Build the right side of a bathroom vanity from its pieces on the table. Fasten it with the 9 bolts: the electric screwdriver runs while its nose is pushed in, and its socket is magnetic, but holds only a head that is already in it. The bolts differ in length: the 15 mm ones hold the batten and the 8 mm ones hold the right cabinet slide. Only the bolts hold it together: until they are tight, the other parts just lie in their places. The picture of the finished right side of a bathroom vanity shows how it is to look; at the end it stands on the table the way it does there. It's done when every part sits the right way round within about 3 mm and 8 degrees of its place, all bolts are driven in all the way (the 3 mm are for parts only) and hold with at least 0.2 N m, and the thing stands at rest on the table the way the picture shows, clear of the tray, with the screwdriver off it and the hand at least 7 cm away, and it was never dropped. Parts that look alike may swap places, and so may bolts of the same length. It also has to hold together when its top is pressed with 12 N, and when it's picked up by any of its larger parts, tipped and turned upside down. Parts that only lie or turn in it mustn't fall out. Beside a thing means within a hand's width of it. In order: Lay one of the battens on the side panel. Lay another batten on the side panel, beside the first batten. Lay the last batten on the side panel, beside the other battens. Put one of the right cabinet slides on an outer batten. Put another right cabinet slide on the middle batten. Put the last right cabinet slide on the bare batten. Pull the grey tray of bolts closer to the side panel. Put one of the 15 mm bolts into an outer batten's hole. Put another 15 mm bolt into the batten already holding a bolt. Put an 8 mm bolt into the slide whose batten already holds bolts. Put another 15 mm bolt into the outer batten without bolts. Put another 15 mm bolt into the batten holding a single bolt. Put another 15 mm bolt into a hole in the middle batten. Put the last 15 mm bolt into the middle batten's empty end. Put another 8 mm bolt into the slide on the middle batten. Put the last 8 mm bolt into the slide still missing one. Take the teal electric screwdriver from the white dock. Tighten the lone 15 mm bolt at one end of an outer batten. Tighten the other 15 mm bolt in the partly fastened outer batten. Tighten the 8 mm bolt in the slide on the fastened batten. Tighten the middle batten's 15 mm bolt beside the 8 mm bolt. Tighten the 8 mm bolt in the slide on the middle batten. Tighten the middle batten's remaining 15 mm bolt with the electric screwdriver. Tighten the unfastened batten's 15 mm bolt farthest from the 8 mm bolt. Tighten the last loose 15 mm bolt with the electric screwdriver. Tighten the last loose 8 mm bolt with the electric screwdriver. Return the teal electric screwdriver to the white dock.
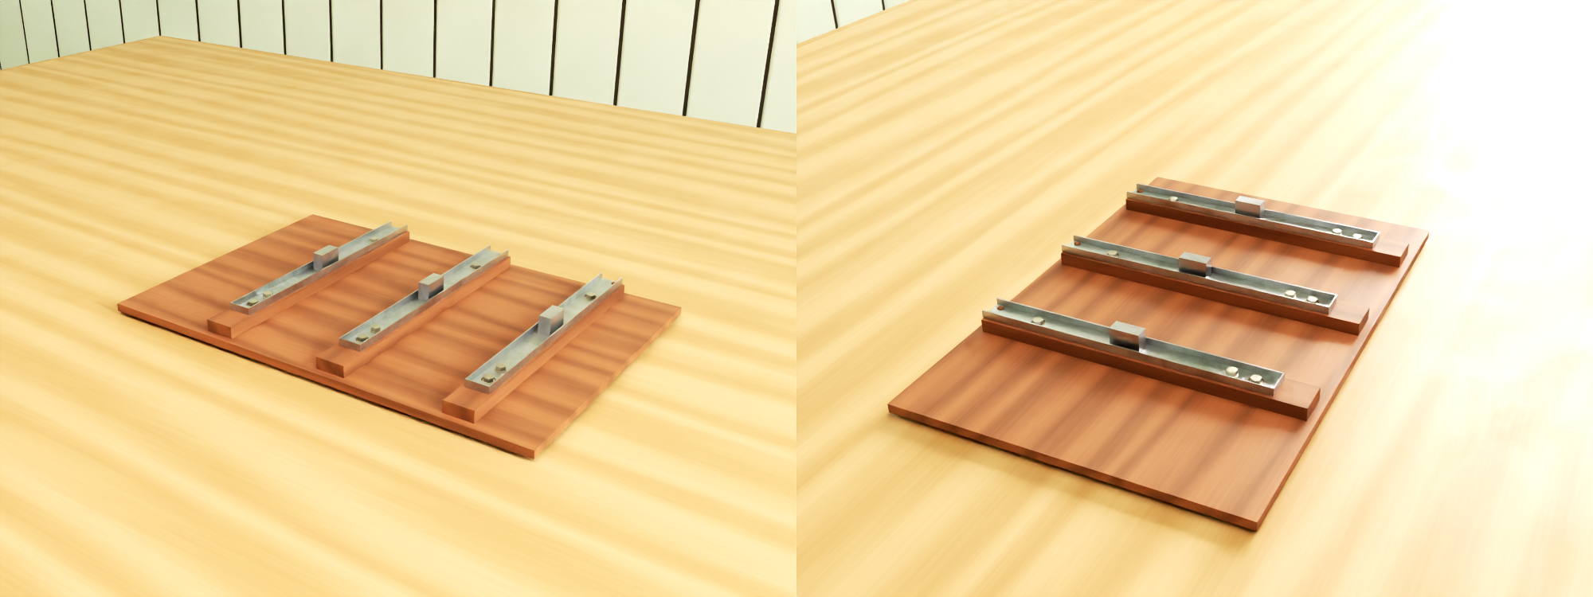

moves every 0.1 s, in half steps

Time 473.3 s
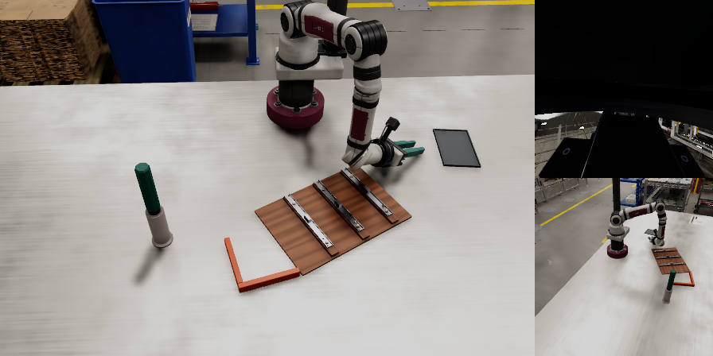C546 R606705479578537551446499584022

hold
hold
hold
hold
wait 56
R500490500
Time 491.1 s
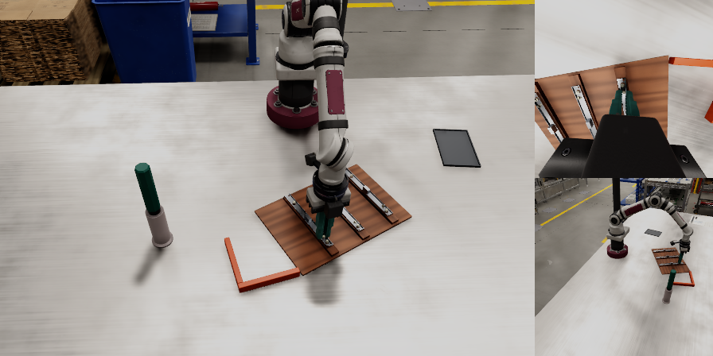C546 R534701402500600499403500474007

R498504504
hold
hold
hold
hold
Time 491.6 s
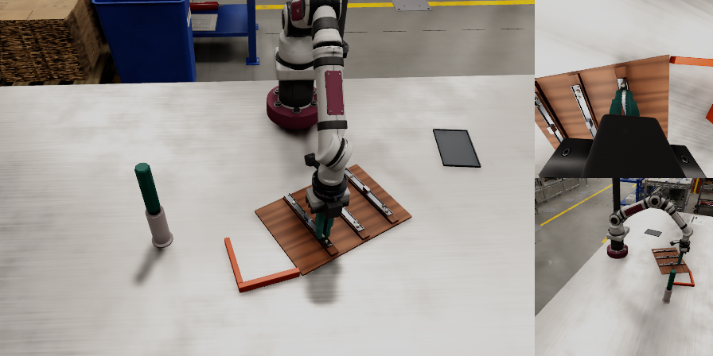C546 R534702403501600500403501474007

hold
hold
hold
hold
R500500500500500500514
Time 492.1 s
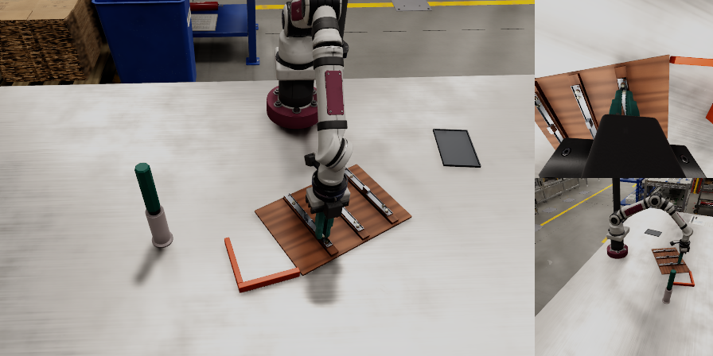C546 R534702403501600500403501474007

R500500500500500500504
hold
hold
hold
hold
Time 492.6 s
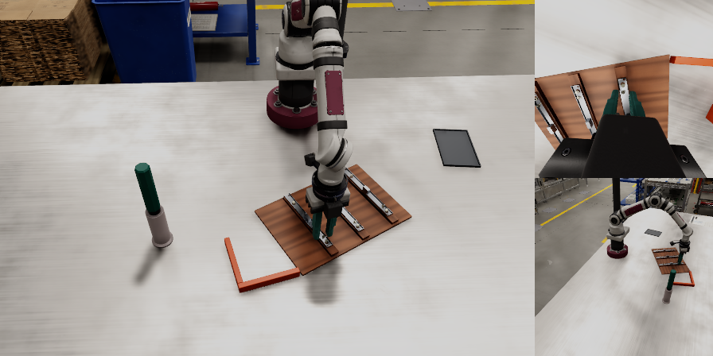C546 R534702403501600500403501474013

hold
hold
hold
hold
hold
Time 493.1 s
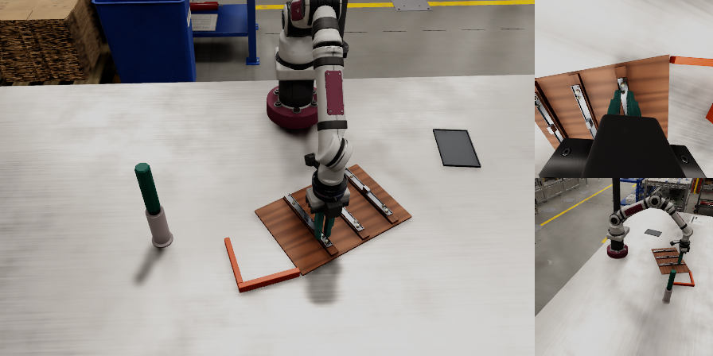C546 R534702403501600500403501474011

hold
hold
hold
hold
hold
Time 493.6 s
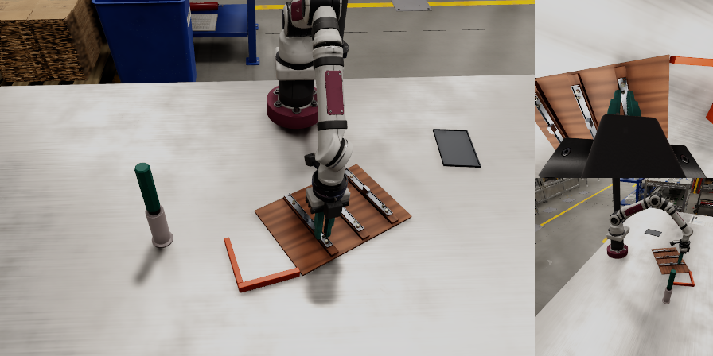C546 R534702403501600500403501474011

hold
hold
hold
hold
hold
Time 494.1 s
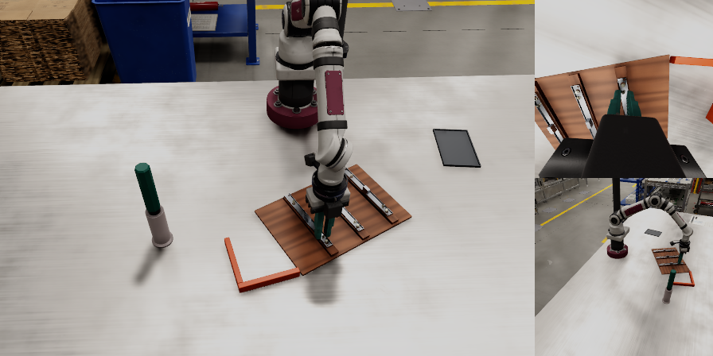C546 R534702403501600500403501474011

hold
hold
hold
hold
hold
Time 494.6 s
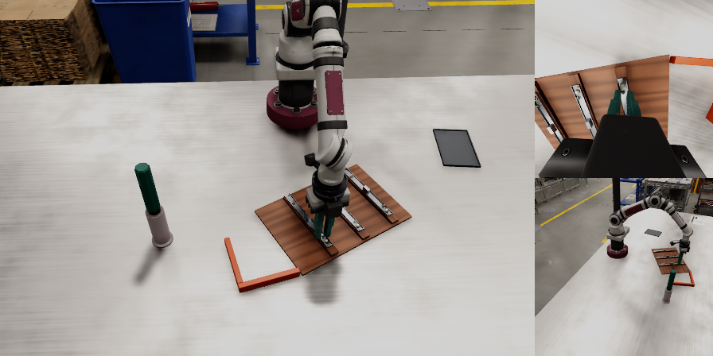C546 R534702403501600500403501474011

hold
hold
hold
hold
hold
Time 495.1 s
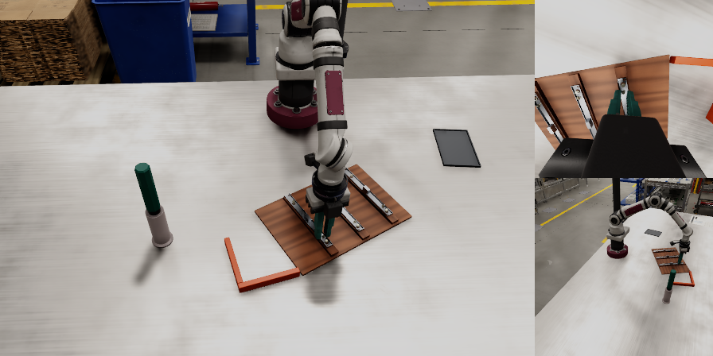C546 R534702403501600500403501474011

hold
hold
hold
hold
hold
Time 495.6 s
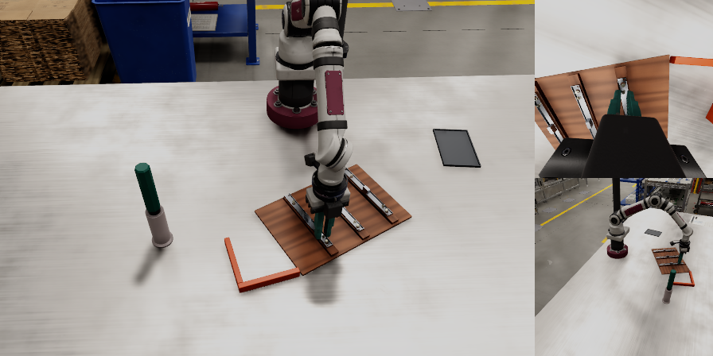C546 R534702403501600500403501474011

hold
hold
hold
hold
hold
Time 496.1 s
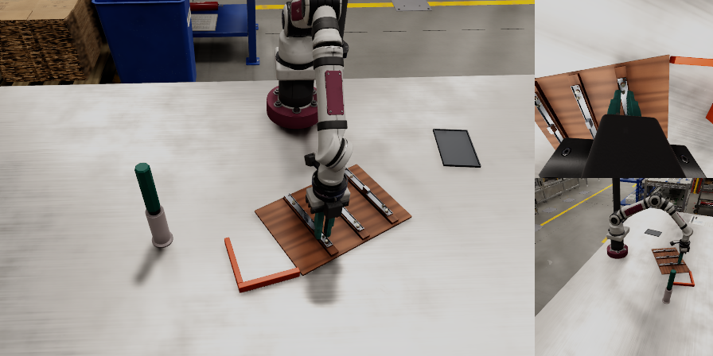C546 R534702403501600500403501474010

hold
hold
hold
hold
hold
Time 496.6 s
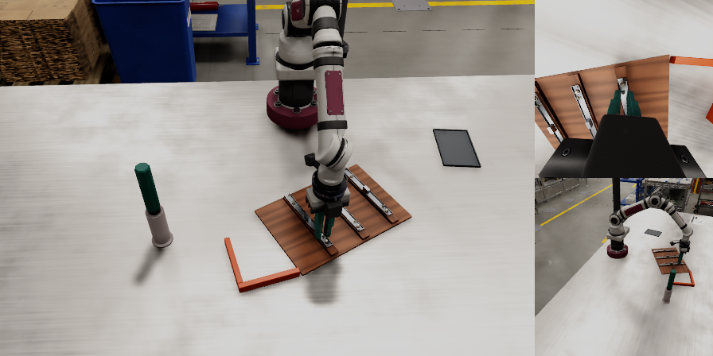C546 R534702403501600500403501474011

hold
hold
hold
hold
hold
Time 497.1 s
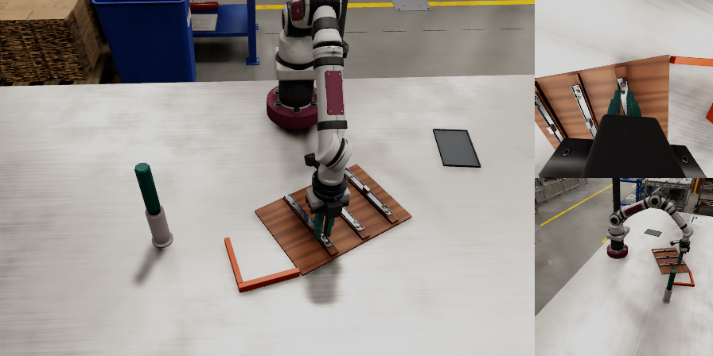C546 R534702403501600500403501474011

R498496499
R496480500
R490460498499502502500
R474444495497508501500
R456438491494514499540
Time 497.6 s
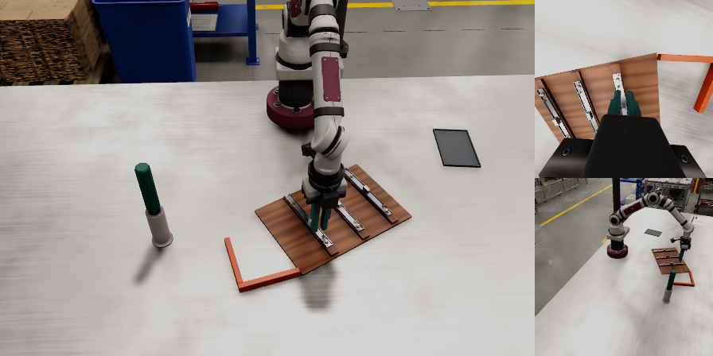C546 R530693402500600498403500478011

R436440487492520499540
R420444484491524500540
R410448486488526501540
R408452490488528501532
R405456497488528501500
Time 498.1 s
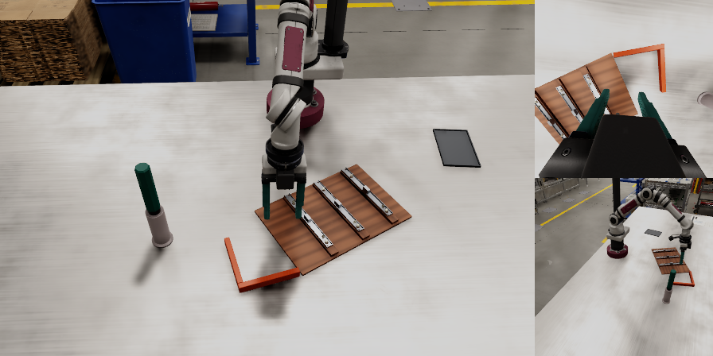C546 R509679399500599488400500500056

R405456502488528503500
R405456506488528503500
R405458508489528504500
R401460511489526504500
R400458512489526504500
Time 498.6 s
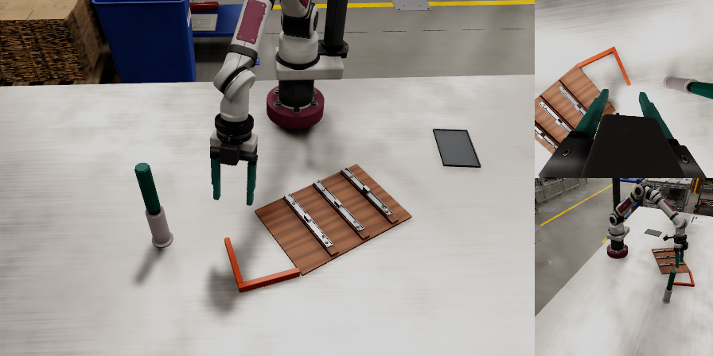C546 R483668401494597479403499524056

R403454516488528503500
R406454519488528503500
R411456524489526506500
R413458529490526507500
R417462533490526507500
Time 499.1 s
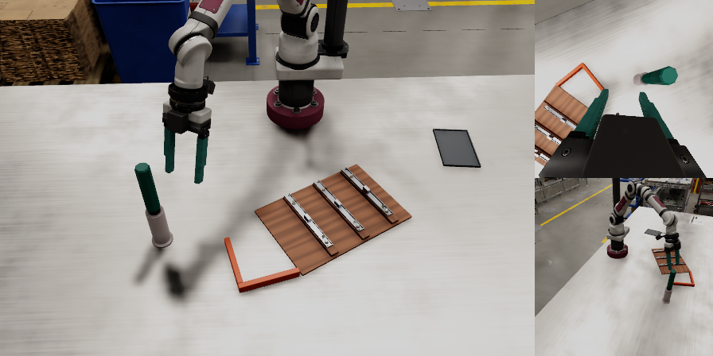C546 R460656407485594471412500547056

R423466536491524505500
R443474529494518504500
R462480520497512503500
R483490510
R494496504499502502500
